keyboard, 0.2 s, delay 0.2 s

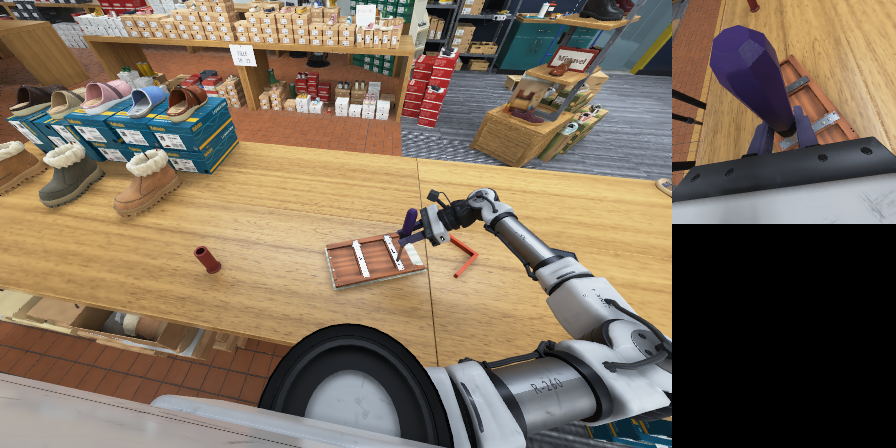R 201 543 405, -76 65 3, 10 8 99, 27. Base. Head 9 50. Camera 693, 0 77 64, 100 0 0

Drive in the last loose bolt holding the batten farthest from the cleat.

> a3 f3 w13 k7 l2 x27
